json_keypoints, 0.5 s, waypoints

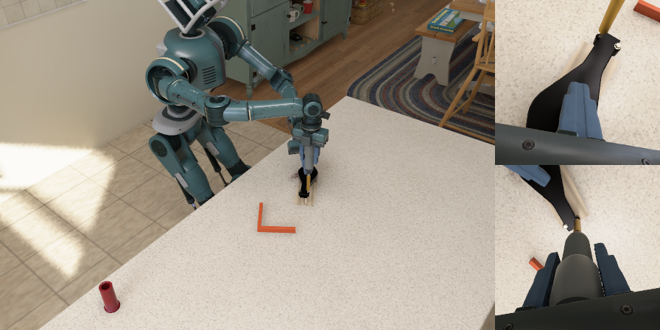R 614 -238 208, 0 -1 -100, 100 -2 0, 38. L 576 -147 74, 41 -58 -70, -82 -57 -1, 0. Base. Camera 1042 -1500 1199, -37 70 -61, 90 44 -4
{"right": {"points": [613.4, -236.5, 328.1, 584.8, -237.1, 208.0, 642.7, -238.5, 208.2]}, "left": {"points": [526.2, -77.1, 158.2, 567.6, -152.7, 74.1, 584.0, -141.3, 74.3]}, "base": [0.0, 0.0, 0.000]}

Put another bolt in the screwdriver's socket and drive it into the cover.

{"right": {"points": [612.8, -236.1, 321.2, 589.2, -237.0, 201.1, 637.3, -237.8, 201.3]}, "left": {"points": [528.2, -78.7, 152.7, 569.0, -155.0, 69.0, 585.7, -143.5, 69.1]}, "base": [-0.1, 0.0, 0.000]}
